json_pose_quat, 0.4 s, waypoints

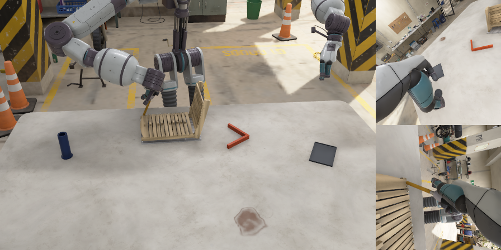R 251 -235 125, -21 66 -72, -96 -26 4, 0, tips 86 117 97, 31 58 100, 7 49 86. L 604 417 235, 0 0 -100, -71 70 0, 16, tips 24 -33 133, 26 -84 135, 9 -55 93. Base. Camera 1711 -815 966, -75 37 -54, 44 90 0
{"right": {"position": [0.251, -0.235, 0.125], "rotation": [0.214, -0.732, 0.569, 0.307], "gripper": 0.000, "thumb": [0.086, 0.117, 0.097], "index": [0.031, 0.058, 0.100], "middle": [0.007, 0.049, 0.086]}, "left": {"position": [0.604, 0.417, 0.235], "rotation": [0.002, -0.384, 0.923, 0.001], "gripper": 0.016, "thumb": [0.024, -0.033, 0.133], "index": [0.026, -0.084, 0.135], "middle": [0.009, -0.055, 0.093]}, "base": [0.000, 0.000, 0.000]}

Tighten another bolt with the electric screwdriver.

{"right": {"position": [0.254, -0.228, 0.135], "rotation": [0.194, -0.736, 0.577, 0.296], "thumb": [0.083, 0.118, 0.098], "index": [0.031, 0.058, 0.096], "middle": [0.007, 0.051, 0.081]}, "left": {"position": [0.603, 0.418, 0.234], "middle": [0.009, -0.054, 0.093]}}
